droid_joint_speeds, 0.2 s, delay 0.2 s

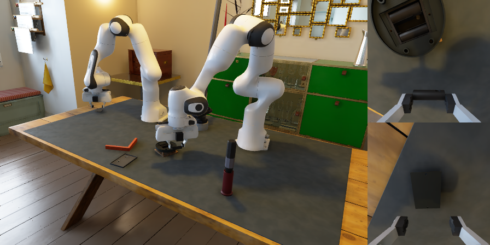R joints -36 18 -28 151 33 16 -128, 196 -750 54, 0 0 -100, -55 83 0, 64. L joints -15 19 41 145 -28 25 -80, 446 123 85, -2 -2 -100, -76 65 0, 48. Camera 1394 771 633, -79 -51 -35, -55 83 3

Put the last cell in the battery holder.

[0.00, 0.00, 0.00, 0.00, 0.00, 0.00, 0.00, 0.21, 0.61, 0.09, -0.19, -0.16, -0.08, 0.04, 1.06, 0.50]
